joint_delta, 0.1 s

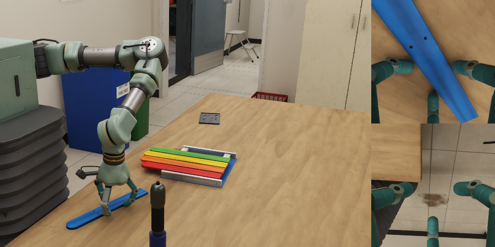R joints 144 81 -120 119 -122 135 -75, 330 -431 1049, 0 1 -100, -45 -89 -1, 64, tips 0 -39 142, 35 20 142, -35 20 142. L joints 99 17 -129 115 -110 64 -122, 380 83 771, -8 3 -100, -94 34 8, 60, tips 0 38 139, 33 -19 140, -33 -19 139. Torso joints 317. Base. Camera 962 -856 1421, -34 88 -34, 93 37 2

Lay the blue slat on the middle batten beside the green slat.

R499501500500500499500499t500500500i500500500m500500500 L495499500497495500501498t500499499i499501499m501500499 B500500500
